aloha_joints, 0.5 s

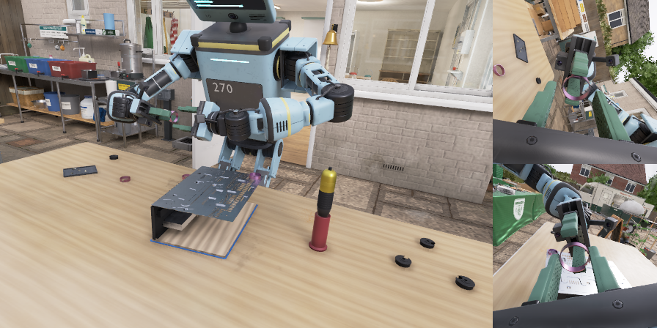R joints 65 35 -53 97 -45 45 -107, 489 -13 264, -1 100 0, 87 1 50, 36. L joints 92 44 -91 98 -3 35 -47, 488 21 264, 0 -100 -4, -50 -4 86, 48. Torso joints 451. Base. Camera 1269 638 480, -85 -41 -35, -45 89 5
[1.611, 0.762, -1.581, 1.703, -0.056, 0.618, -0.814, 0.44, 1.138, 0.617, -0.924, 1.684, -0.777, 0.788, -1.875, 0.33, 0.451, 0.000, 0.000, 0.000]

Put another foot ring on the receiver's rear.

[1.989, 0.775, -1.898, 1.794, -0.269, 0.527, -0.471, 0.44, 1.137, 0.618, -0.923, 1.684, -0.777, 0.788, -1.875, 0.24, 0.451, 0.000, 0.000, 0.000]
